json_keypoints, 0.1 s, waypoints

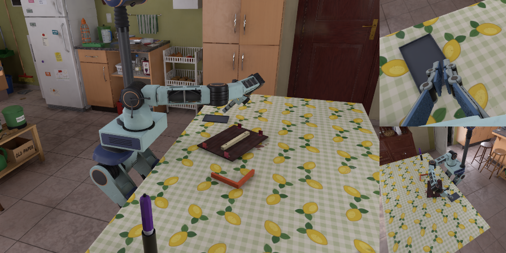R 332 490 63, -61 29 -74, 24 96 17, 6. Base. Camera 677 -1083 726, -31 85 -43, 94 33 -3
{"arm": {"points": [405.6, 456.0, 151.0, 328.9, 478.2, 60.5, 335.0, 502.7, 65.0]}, "base": [0.0, 0.0, 0.000]}

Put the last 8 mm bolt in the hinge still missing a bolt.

{"arm": {"points": [377.2, 440.0, 186.4, 336.7, 464.8, 75.8, 337.9, 484.0, 81.4]}, "base": [-0.5, -0.2, 0.000]}
